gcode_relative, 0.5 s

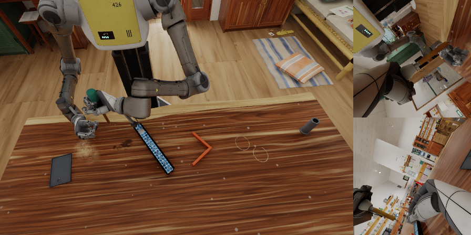R 483 -135 151, 21 95 25, 98 -21 -2, 0, tips 19 45 122, 20 55 123, 7 48 72, -11 45 64. L 509 -125 317, 35 -94 -3, 94 35 3, 0, tips 22 -64 116, 22 -41 73, 6 -40 72, -10 -37 66. Base. Camera 954 203 869, -56 4 -83, 11 99 -2

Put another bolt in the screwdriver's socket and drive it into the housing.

T1 G91 G1 X16.1 Y-26.5 Z-18.7 A-9.4 B2.0 C8.8 S0.0
T1 M100 (thumb) -1.0 -9.2 1.1
T1 M100 (index) -1.7 10.8 1.7
T1 M100 (middle) 0.1 -1.2 7.7
T1 M100 (ring) 0.0 -1.0 7.7
T2 G91 G1 X-2.5 Y84.7 Z-53.7
